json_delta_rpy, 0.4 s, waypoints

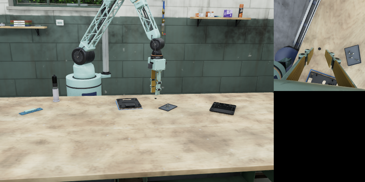R 530 376 66, 0 -1 -100, 100 -7 0, 56. Base. Camera 1949 -577 580, -83 47 -29, 49 87 2

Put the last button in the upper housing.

{"arm": {"position": {"x": 0.8, "y": 3.3, "z": -1.4}, "rotation": {"roll": 0.4, "pitch": -0.4, "yaw": -0.8}}, "base": {"forward": 0.1, "left": -0.1, "turn_left": 0.0}}
